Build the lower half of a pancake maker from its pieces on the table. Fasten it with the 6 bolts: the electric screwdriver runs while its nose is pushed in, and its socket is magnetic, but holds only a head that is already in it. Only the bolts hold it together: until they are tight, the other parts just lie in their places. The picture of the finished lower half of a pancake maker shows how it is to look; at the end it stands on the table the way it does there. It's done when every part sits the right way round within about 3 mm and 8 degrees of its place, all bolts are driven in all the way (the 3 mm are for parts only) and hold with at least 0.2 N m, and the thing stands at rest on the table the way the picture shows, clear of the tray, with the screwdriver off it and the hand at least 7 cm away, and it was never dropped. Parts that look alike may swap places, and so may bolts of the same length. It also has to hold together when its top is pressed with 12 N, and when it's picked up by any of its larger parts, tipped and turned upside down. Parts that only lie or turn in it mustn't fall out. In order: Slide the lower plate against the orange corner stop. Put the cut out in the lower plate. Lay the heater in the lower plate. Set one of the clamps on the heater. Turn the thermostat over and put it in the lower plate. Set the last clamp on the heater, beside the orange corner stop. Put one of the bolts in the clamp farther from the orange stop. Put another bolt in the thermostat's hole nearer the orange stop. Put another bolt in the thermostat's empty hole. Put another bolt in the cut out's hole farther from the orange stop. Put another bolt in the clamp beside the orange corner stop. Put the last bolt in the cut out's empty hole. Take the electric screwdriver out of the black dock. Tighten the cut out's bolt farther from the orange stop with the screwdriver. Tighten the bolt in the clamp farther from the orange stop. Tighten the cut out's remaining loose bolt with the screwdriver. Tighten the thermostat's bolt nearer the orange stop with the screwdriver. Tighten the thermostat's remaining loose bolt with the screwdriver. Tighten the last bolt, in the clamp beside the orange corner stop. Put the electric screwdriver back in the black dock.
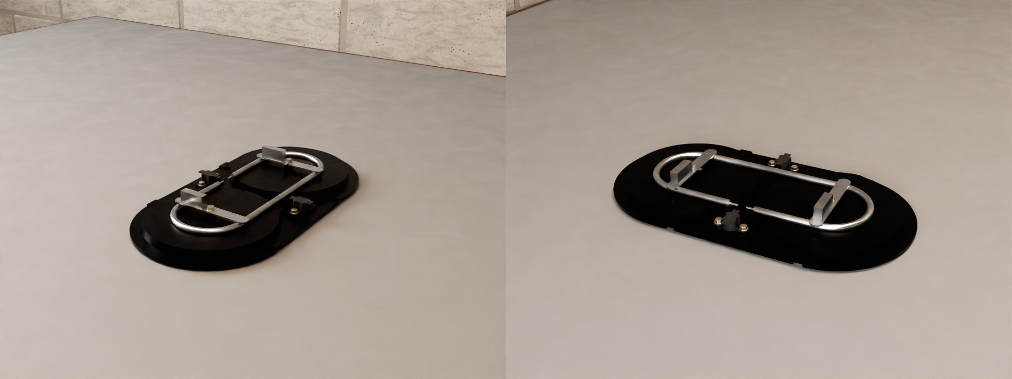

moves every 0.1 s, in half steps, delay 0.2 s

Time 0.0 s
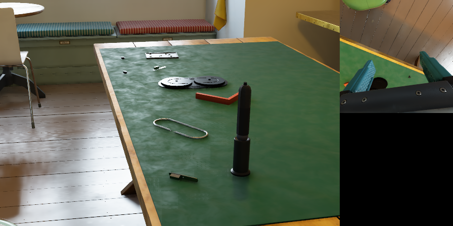C521 R401566693500600500426500567094e338543653

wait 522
R501500503
R504506512503500499500
R511516528508498497500e503508503
R517526545516498493500e503512503
R523534563521498491500e504518506
R527540579525500490500e507524509
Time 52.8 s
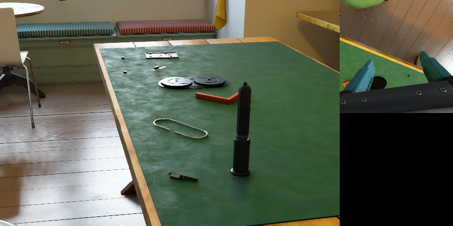C521 R402568697502600504425499566094e338544654

R531546596531500491500e510526513
R533552609538502491500e512534513
R533556620542504493500e514538514
R533554624547508495500e516540513
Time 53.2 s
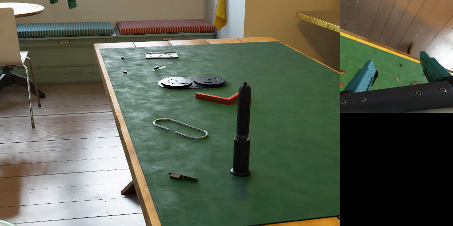C521 R408577714508597523425491565094e340550657

R534554627552512499500e517544511
R538552624555516502500e519546512
R540546617556520505500e521546512
R547544606557526509500e524548511
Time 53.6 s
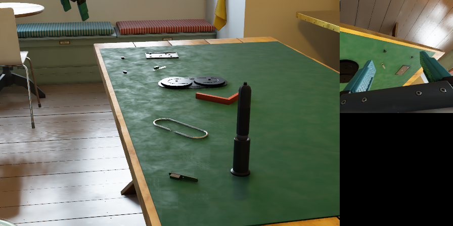C521 R413587737512587548428474564094e343556659

R552540591558530512500e524548509
R562538571556534515500
R570538551554536517500e528548506
R577536534551538518500
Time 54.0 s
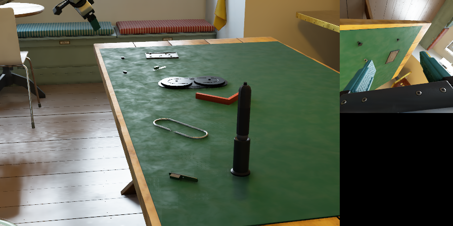C521 R424598761520560578444442559094e349568663

R580536516547540518500
R582536500542540519500e522534504
R579534486538540517500
R576534476533538515500
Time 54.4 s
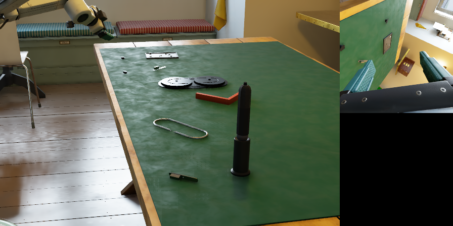C521 R438605768534538586465420549094e353574664

R565532472527532515500
R554528472523528513500
R542520475518522509500
R529514481511516504500
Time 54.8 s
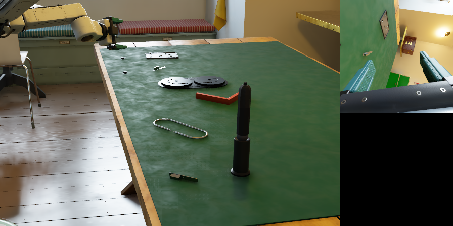C521 R454612763554522581489406533094e358581664

R514508491
hold
R501500498
hold
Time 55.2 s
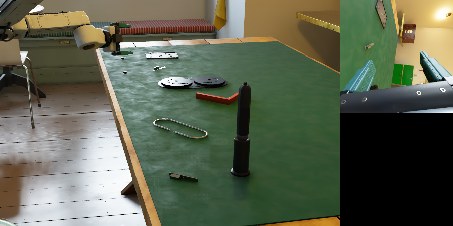C521 R459615760561518577494404527094e359583664

hold
hold
R502498501502502501500
R511494500504504501500
R527488498508510501500
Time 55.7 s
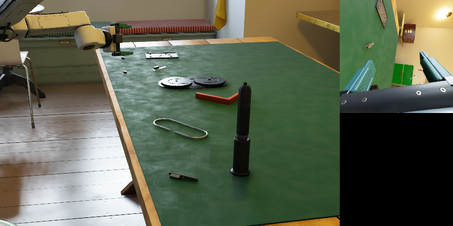C521 R459615760561518577494404527094e359583664

R543482493514520501500e509488527
R561478487520528504500
R580474477524536505500
R594474468528544506500
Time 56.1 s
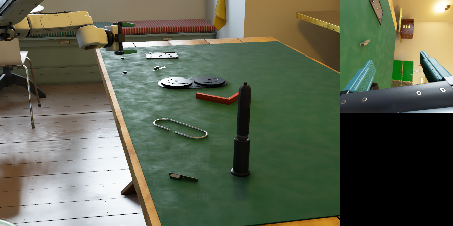C521 R464613759567514573497402521094e361582667

R604476453531552510500
R612484438532560512500e543480560
R614496422532568517500e551480561
R608510409532572523500e560480562
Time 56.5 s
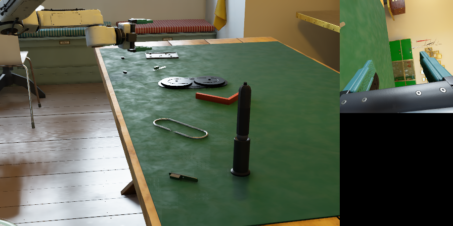C521 R486608751588506547507400498094e369578680

R597526398533574530500e568478563
R583542397534576535500e575476561
R565554405533576541500e582474560
R546562415535574548500e589474554
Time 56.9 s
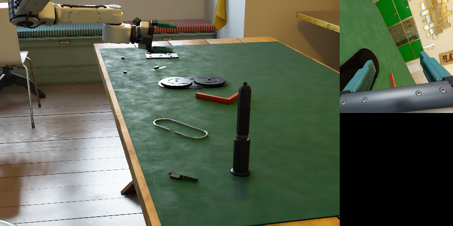C521 R506610735599515505515405473094e378575690

R528566434537568553500e591474548
R514566458540560556500e593474543
R504560480542552557500e595474537
R499546502543546555500e594474530
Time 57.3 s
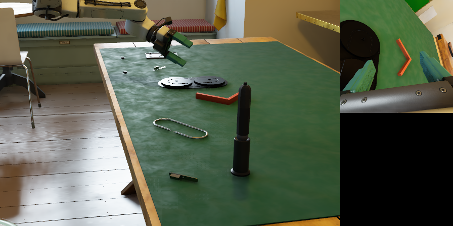C521 R517624717575554462522426437094e401569703

R497530518544538553500e590476522
R499516530543528549500e586478516
R503500536543522545500e577480511
R506492539539516537500e571484506
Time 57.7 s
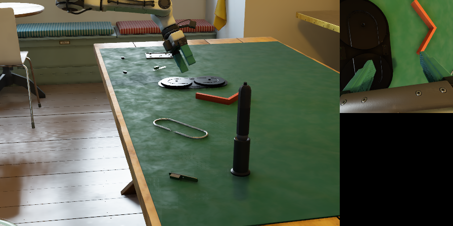C521 R517633718534588467522458412094e419564709

R507484537535512531500e559486504
R507480531531508525500e547488501
R507482522525506518500
R505484515517504511500e524492499
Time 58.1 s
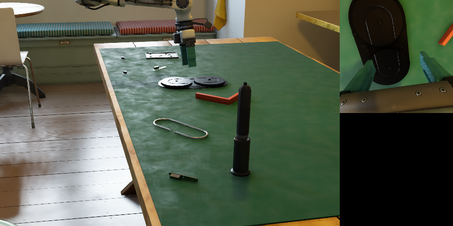C521 R518632725510599487519485403094e430561709

R503492510509502505500
R501498503
hold
hold
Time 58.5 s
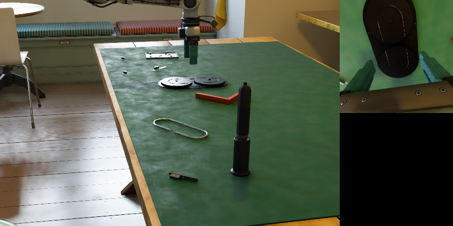C521 R519628729500600500517500401094e435560709

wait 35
R500500500500500500480
R500512500
R500530500
R500548500
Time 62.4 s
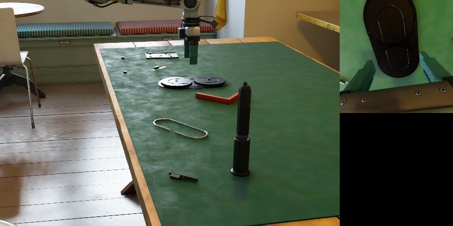C521 R519629729500600500517500401094e435560709

R500558500502500501500
R501552498
R499538497
R498518499500500500500
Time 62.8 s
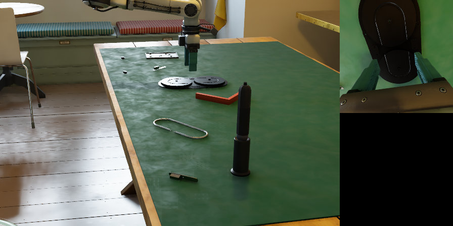C521 R519637729500600500517500401074e437564708

R500508500
hold
hold
hold
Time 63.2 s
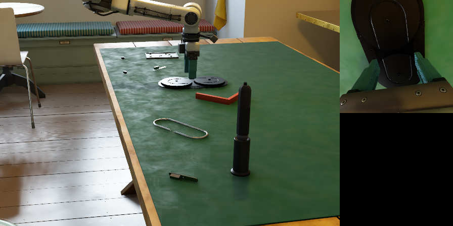C521 R519643729499600500517500401074e438566707

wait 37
R504504501
R509512504
R514520503
R514524503
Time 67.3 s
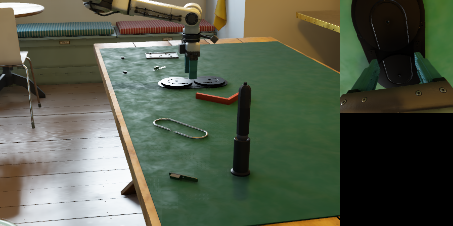C521 R519643729500600500517500401074e438566707

R509522504
R503518503
R502512501
R501508498
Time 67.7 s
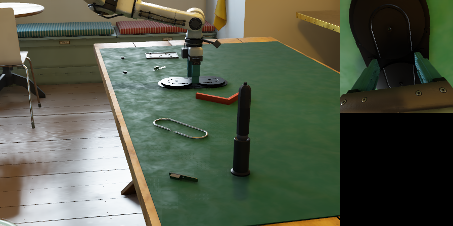C521 R521649730499600500517500401074e442568705

hold
R500500500
hold
hold
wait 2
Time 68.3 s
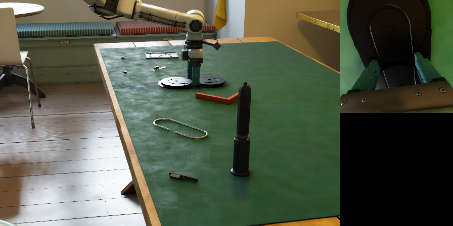C521 R522650730500600500517500401074e443569705

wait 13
R500500500500500500488
hold
hold
hold
hold
hold
hold
hold
hold
hold
R501500498500502500500
R504502491500514500500
R509502478500532500500
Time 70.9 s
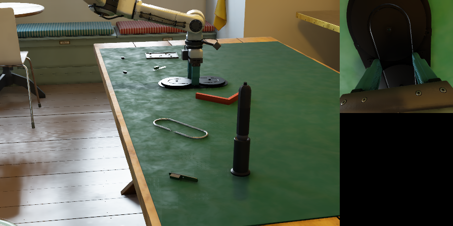C521 R522650730499600500517500401065e443569705

R514502465500550500500
R517500455500564500500
R520500450500570500500e511496500
R520500450500568500500
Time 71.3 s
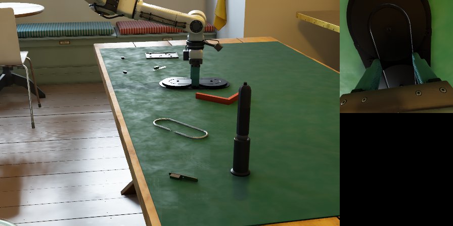C521 R524650725500600500491500400065e444567705

R517500451500552500500
R513500451500532500500
R510500459500516500500
R508500469
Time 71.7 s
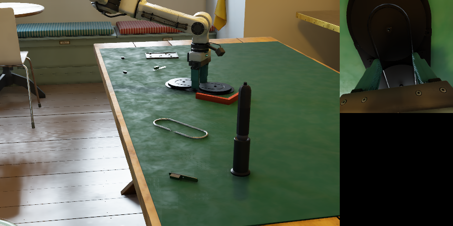C521 R527650716500600500453500412065e446567705

R505500482
hold
hold
hold
